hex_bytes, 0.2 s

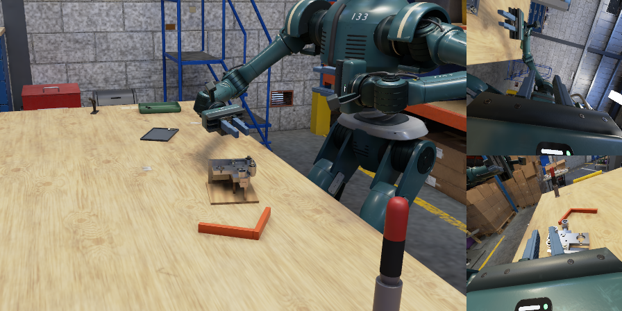R 23 367 1328, 48 16 -86, -88 10 -47, 20. L 200 207 1210, -56 0 83, 0 -100 0, 36. Base. Camera 1267, 0 31 95, 100 -1 0

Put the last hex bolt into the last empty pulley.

800800800800800800D28800800800800800800ACF7FB7B57BC
